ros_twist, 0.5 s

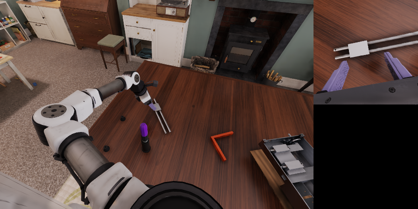R 767 249 96, 28 -32 -91, -76 -66 0, 76. Base. Head 20 48. Camera 244 27 714, 63 23 -74, 34 -94 0

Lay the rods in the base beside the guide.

twist: {linear: {x: 0.050, y: -0.017, z: -0.061}, angular: {x: -0.31, y: -0.28, z: -0.03}}
gripper: {position: 0.076}
cmd_vel: {linear: {x: 0.000, y: 0.000}, angular: {z: 0.000}}
head: {pan: 0.00, tilt: 0.00}
